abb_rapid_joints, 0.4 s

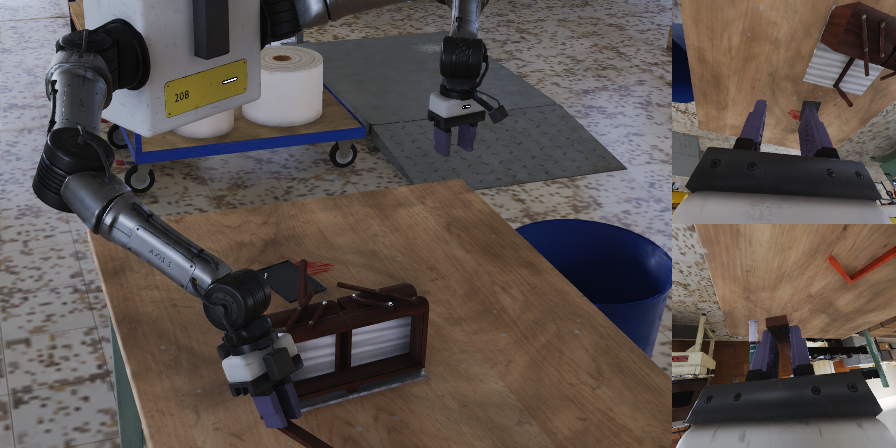R joints 86 44 -109 58 89 -41 20, 722 -432 262, 50 0 -87, 1 100 0, 17. L joints 111 47 -115 108 101 -77 -142, 504 245 397, 0 0 -100, -31 -95 0, 42. Torso joints 456. Base. Camera 1549 -1258 1174, -59 66 -46, 74 67 2
T_ROB_R: MoveAbsJ [85.6,43.6,-109.3,58.0,88.9,-40.8,20.2], vmax, fine, tool0;
T_ROB_R: g_MoveTo 17.4;
T_ROB_L: MoveAbsJ [110.8,47.5,-115.4,107.8,100.7,-76.6,-142.1], vmax, fine, tool0;
T_ROB_L: g_MoveTo 42.1;
Set_torso [456.4];
Set_base [0.0,0.0,0.0];

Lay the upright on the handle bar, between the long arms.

T_ROB_R: MoveAbsJ [88.8,43.9,-113.8,59.5,91.4,-39.8,20.8], vmax, fine, tool0;
T_ROB_R: g_MoveTo 0.0;
T_ROB_L: MoveAbsJ [113.5,47.0,-117.4,107.6,102.6,-76.2,-142.7], vmax, fine, tool0;
Set_torso [504.2];
Set_base [-0.1,-0.1,0.0];
